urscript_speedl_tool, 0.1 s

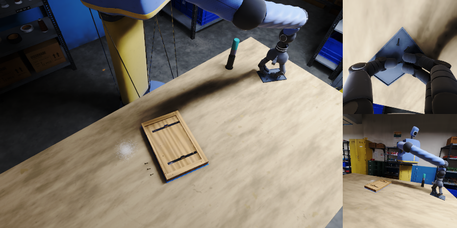R 585 942 999, 0 100 0, -82 0 58, 10, tips 0 -17 159, 15 15 160, -15 15 160. Base. Camera 954, 0 80 60, 100 -1 0

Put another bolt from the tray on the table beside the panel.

speedl(in_tool([0.001, -0.001, 0.017, 0.00, 0.00, 0.00]), a=5)
rq_move(243)
set_thumb([0.000, -0.014, -0.009])
set_index([0.000, -0.018, -0.010])
set_middle([0.000, -0.008, -0.010])
set_base([0.000, 0.000, 0.00])
